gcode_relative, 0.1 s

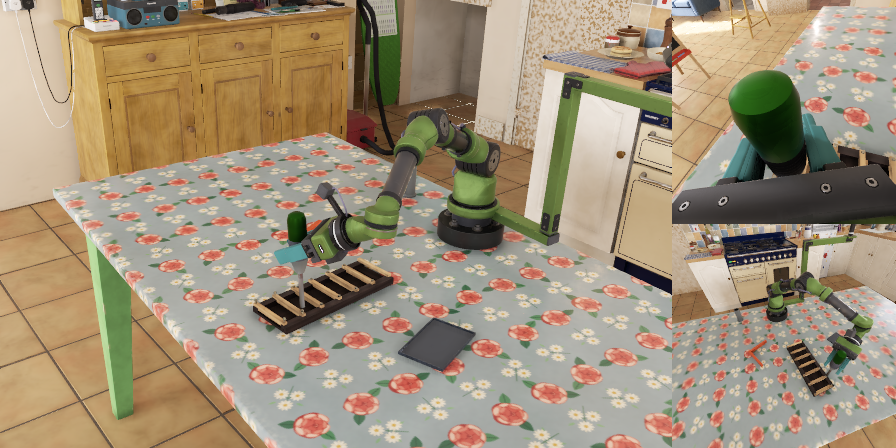R 603 82 167, 42 -77 -48, -86 -50 5, 42. Camera 1245 1129 814, -53 -73 -43, -82 58 2

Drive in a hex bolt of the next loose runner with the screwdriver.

G91 G1 X0.3 Y0.2 Z-0.6 A0.2 B-0.1 C0.0 S32.6
